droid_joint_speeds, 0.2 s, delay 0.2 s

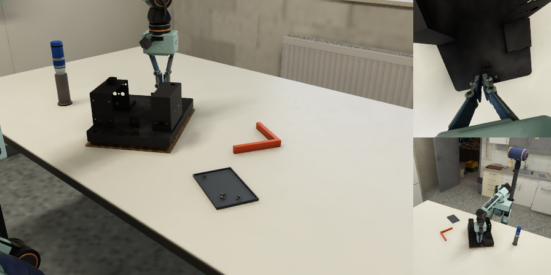R joints -29 62 -48 71 46 65 126, 651 39 71, 2 0 -100, -55 84 -1, 5. Torso joints 306. Base. Camera -203 -953 514, 66 62 -42, 69 -73 0

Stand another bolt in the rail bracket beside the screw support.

[0.00, 0.00, 0.00, 0.00, 0.00, -0.01, 0.00, 1.00, 0.000, 0.000, 0.000, 0.00]
